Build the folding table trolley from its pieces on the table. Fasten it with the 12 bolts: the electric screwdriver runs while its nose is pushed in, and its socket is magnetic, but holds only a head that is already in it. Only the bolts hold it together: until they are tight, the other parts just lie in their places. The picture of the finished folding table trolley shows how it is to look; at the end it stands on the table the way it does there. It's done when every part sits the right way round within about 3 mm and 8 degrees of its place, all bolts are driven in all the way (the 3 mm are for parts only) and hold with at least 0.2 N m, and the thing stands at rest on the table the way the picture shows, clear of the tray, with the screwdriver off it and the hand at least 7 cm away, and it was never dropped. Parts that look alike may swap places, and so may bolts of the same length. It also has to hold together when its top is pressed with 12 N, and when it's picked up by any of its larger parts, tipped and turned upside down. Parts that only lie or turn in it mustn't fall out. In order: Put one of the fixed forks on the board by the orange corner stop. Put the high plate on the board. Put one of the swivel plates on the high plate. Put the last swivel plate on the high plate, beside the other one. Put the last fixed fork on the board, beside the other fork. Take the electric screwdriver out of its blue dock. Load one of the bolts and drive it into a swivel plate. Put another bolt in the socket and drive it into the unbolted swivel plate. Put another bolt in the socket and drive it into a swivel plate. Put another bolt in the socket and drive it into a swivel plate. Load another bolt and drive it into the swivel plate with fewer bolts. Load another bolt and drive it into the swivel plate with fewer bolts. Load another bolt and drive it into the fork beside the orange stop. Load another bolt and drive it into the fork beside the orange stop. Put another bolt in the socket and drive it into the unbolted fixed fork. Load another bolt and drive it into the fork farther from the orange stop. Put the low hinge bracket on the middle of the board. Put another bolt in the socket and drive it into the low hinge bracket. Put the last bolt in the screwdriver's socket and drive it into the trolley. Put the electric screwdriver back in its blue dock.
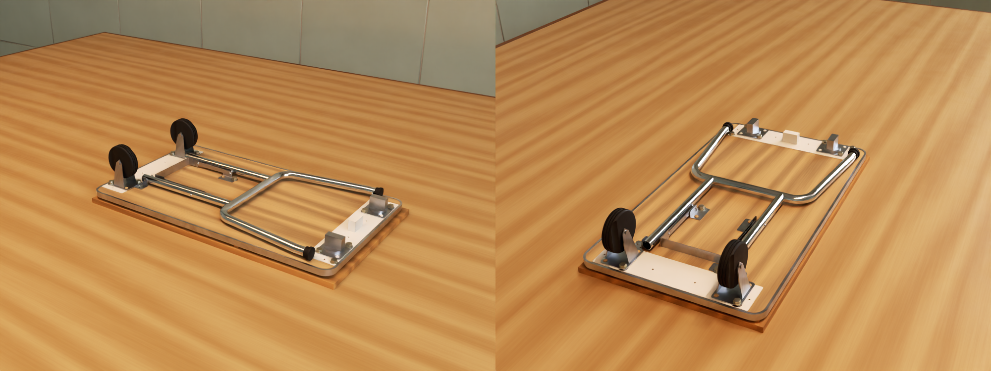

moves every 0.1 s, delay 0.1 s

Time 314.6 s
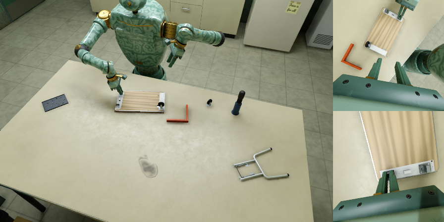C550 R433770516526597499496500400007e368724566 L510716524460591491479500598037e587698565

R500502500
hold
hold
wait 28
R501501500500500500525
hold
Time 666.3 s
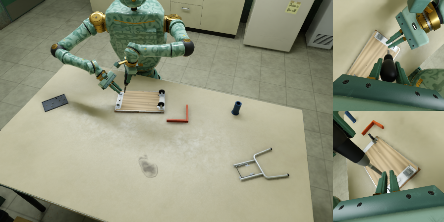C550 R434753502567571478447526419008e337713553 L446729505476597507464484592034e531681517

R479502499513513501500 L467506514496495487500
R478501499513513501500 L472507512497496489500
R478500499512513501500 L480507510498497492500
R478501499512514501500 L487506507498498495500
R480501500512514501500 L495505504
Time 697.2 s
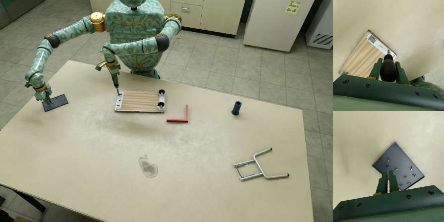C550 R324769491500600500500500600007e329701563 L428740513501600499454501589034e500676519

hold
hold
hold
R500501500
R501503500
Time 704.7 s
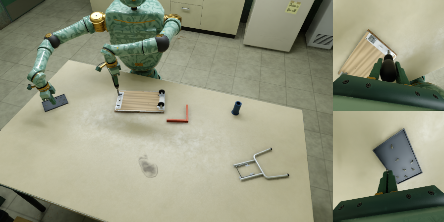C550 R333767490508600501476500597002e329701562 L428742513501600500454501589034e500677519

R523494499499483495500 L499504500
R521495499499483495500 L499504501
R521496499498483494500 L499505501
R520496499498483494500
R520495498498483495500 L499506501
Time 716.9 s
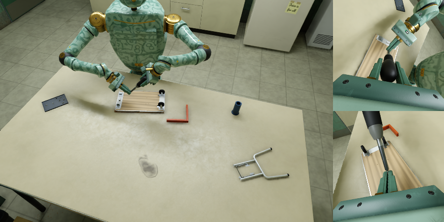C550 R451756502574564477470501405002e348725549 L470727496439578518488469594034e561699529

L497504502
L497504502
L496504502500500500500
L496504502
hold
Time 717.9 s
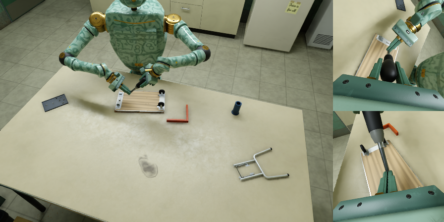C550 R451756502573564477470501405002e348725549 L469729496440578518488469594034e560700528

L499503502
hold
L498503501
hold
L499502500
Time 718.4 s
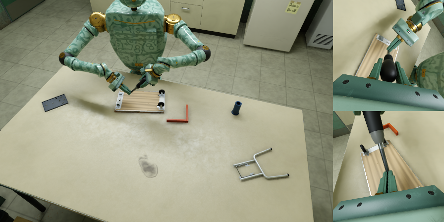C550 R451756502573565477470501405002e348725549 L470730496440578518488469594034e560700529

L501498499
L502495498
L501496499
hold
hold
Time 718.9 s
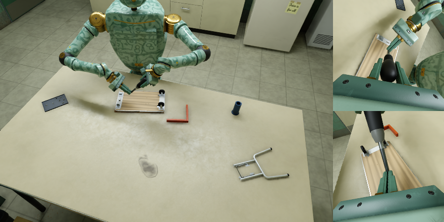C550 R451755502573564477470501405002e348725549 L470728496440578519489468594034e560700528

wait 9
R501500501500500500510
hold
R500499500
hold
hold
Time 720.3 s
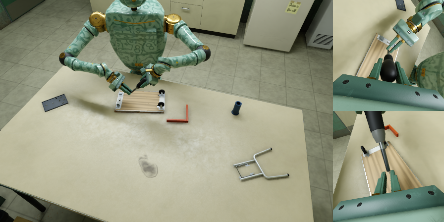C550 R451755502574564477470501405012e348725549 L470728495440578518488469594034e560700528

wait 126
L501498501
L502496501
R499499502 L503494500
R498497503 L503491499499501499500
R495495503 L500491497498502497500
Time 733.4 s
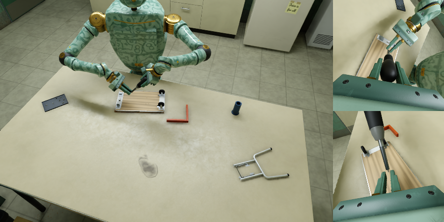C550 R451755502574564477470501405012e348725549 L471727495440578518488469594034e561699529

R491494504502501500500 L492492496496504495500
R487494504504503500503 L482496496494506493500
R483494503506506500500 L473501496492508490500
R480496501509508500497 L467505496491509488500
R479500500512510500497 L464505496490510488500
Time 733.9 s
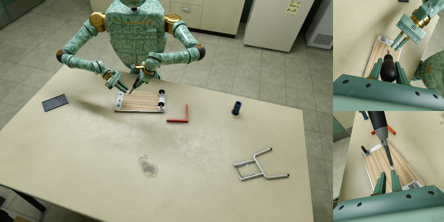C550 R444752503572565477463507407011e344722552 L463726493454587516495480598034e551694523

R479502499513511500500 L464505495490510488500
R479502499513512500497 L465504496491511488500
R479502499514513500500 L465504496492511487500
R480502500514512500500 L465504496492511487500
R481502499513512501500 L466504496493511488500
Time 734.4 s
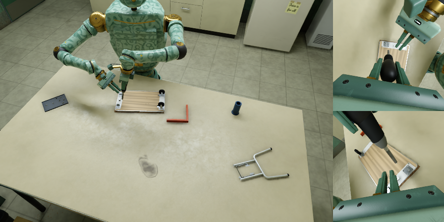C550 R433753503567571479444529422009e339720556 L444729490479597508513494599034e524686516

R481502500512513501500 L468505496494510488500
R480502500512513501500 L472507497494509490500
R480501499512513501500 L478509499495507492500
R480501498512514501500 L486508499497505495500
R480502499512514501500 L493506499
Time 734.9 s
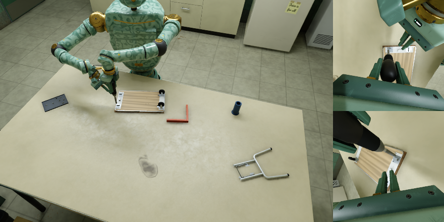C550 R422754502561577480428544447009e335717559 L429734488499600501528500596034e496684519

R480503500512514501500 L498503500
R480503500511514501500 L500501501
R479502500511514501500
R479502500511514501500
R479502499510514501500
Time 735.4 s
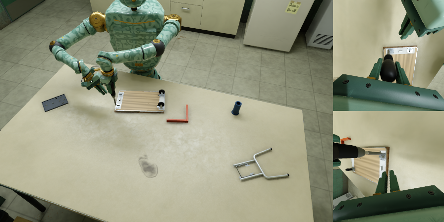C550 R411756501555582482417551478009e332714563 L428735488500600500529500596034e493685519

R479503499510515501500
R479502500510515501500
R479501500510515502500 L500498501499500499500
R479501499510515502500
R480502499510515501500 L500498501500500500500
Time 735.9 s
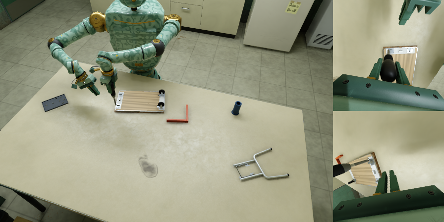C550 R399757501548586484414550513009e329712566 L428735488500600499529501596034e493685519

R480502499510515501500
R479502499509515502500
R479502499508515502500
R478502500509516502500
R478502500509516502500
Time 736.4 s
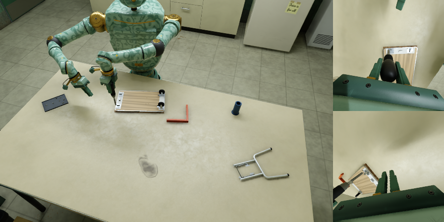C550 R388759500541590486421543545009e328710568 L428735488500600500529500596034e493685519

R479501499508516502500
R480501499508516503500
R480501500507516503500
R480501500507517502500
R480501500507517502500
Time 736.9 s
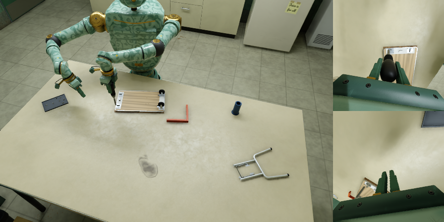C550 R377760499534593489438531572009e326708570 L428735488500600500529500596034e493685520

R481501500507517503500
R481502501507516503500
R480501501506516502500
R479501500506517503500
R479500499506517503500
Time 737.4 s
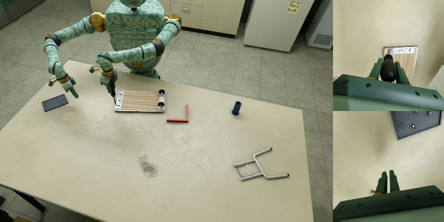C550 R366761499527596491463519591009e326706571 L428735488500600500529500596034e493685519

R479500499506517503500
R478501499505517503500
R478502498505517503500
R479501498505517503500
R479501498504518504500
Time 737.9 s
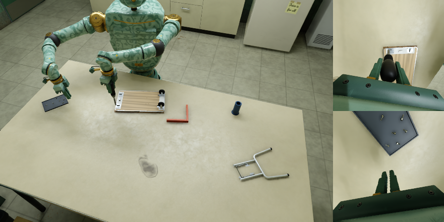C550 R354761497519598494494507600009e325705571 L428735488500600500529500596034e493685519

R479500498504518504500
R479500499504517503500
R480501500504517503500
R479502500503518504500
R479501499503517504500
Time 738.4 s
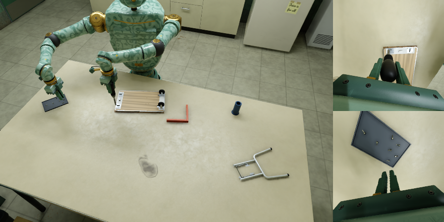C550 R343762496512599497527500596009e326705570 L428735488500600500529500596034e493685520

R478501499503517504500
R478501499502517504500
R480501500502518504500
R481502500502517504500
R484505500502514503500
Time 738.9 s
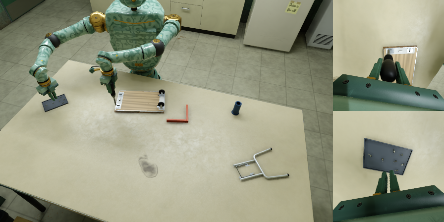C550 R331763495504600499557498582009e326705569 L428735488500600500529500596034e493685519

R488508501501510503500
R493511501501507502500
R496511500
R498508500
R500504501
